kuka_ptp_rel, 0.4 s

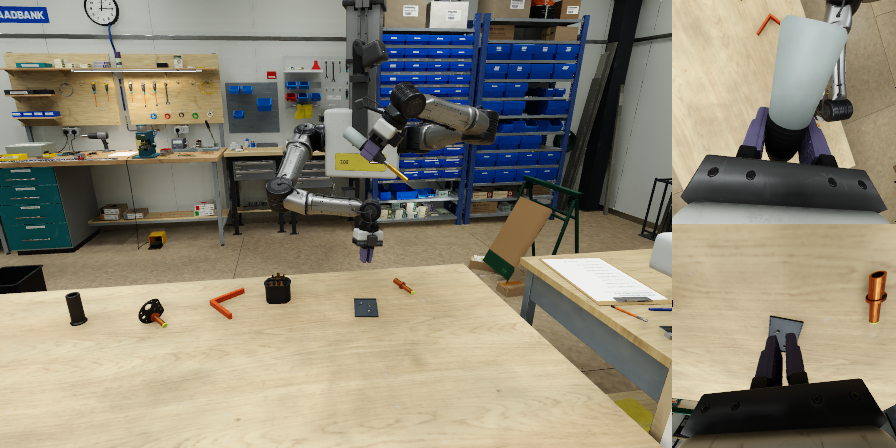R joints 64 7 -96 98 57 -90 65, 406 66 140, 13 -7 -99, -48 87 -13, 9. L joints 102 33 -84 80 -55 81 -49, 574 92 532, -10 -57 -82, -98 18 0, 37. Torso joints 417. Base. Camera 1669 213 689, -93 -19 -32, -19 98 -1

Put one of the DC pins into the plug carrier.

R: PTP_REL {A1 -10.11, A2 -9.74, A3 0.54, A4 -8.85, A5 -4.18, A6 1.53, A7 -10.14}
R: GRIP(9.4)
L: PTP_REL {A1 -0.15, A2 0.02, A3 -0.05, A4 0.07, A5 -0.10, A6 -0.15, A7 -0.07}
L: GRIP(0.0)
SET_torso({t1 1.9})
